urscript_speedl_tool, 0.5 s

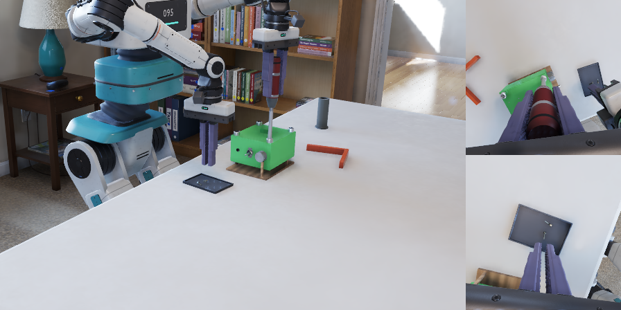R -47 554 1506, 1 100 0, -90 0 44, 8. L 120 369 1554, 0 100 0, -74 0 -67, 34. Camera 615, 1 34 94, 100 -3 0

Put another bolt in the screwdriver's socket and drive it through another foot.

speedl(in_tool([0.000, 0.000, 0.000, 0.00, 0.00, 0.00]), a=5) # right
rq_move(237) # right
speedl(in_tool([0.000, 0.000, 0.003, 0.00, 0.00, 0.00]), a=5) # left
rq_move(255) # left
